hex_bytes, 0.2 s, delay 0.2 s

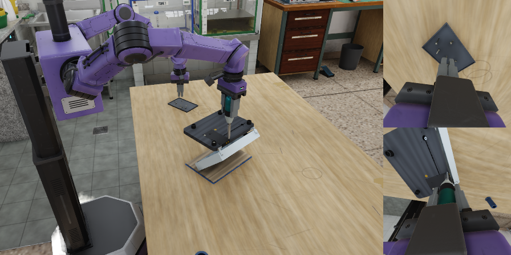R 126 536 925, -2 100 -1, 58 0 -81, 35. L -71 757 1504, 0 100 0, 100 0 -4, 6. Base. Camera 827, -1 55 84, 100 1 0

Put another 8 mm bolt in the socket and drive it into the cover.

7FF7EB800800800800B93800800800800800800EAC800800800
